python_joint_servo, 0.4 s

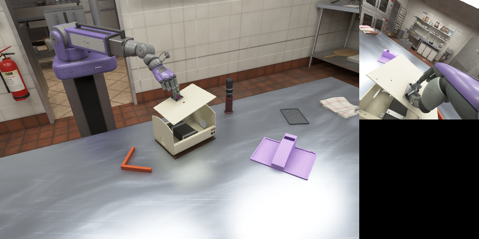R joints -36 87 66 -21 -37 40, 636 401 230, 22 22 -95, 95 16 26, 11, tips 17 26 123, 18 72 123, 7 33 70, -8 28 64, -17 31 56. Torso joints 682. Base. Camera 1576 103 711, -80 26 -53, 35 93 -6
arm.servo_j([-0.631, 1.515, 0.066, -0.371, -0.654, 0.696])
arm.gripper.move(0.011)
arm.move_thumb(0.017, 0.026, 0.123)
arm.move_index(0.018, 0.072, 0.123)
arm.move_middle(0.007, 0.033, 0.070)
arm.move_ring(-0.008, 0.028, 0.064)
arm.move_little(-0.017, 0.031, 0.056)
torso.move(0.682)
base.move(0.000, 0.000, 0.000)

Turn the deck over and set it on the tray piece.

arm.servo_j([-0.618, 1.440, 0.061, -0.368, -0.550, 0.716])
arm.gripper.move(0.000)
arm.move_thumb(0.020, 0.057, 0.111)
arm.move_index(0.020, 0.040, 0.113)
arm.move_ring(-0.008, 0.029, 0.064)
arm.move_little(-0.016, 0.031, 0.057)
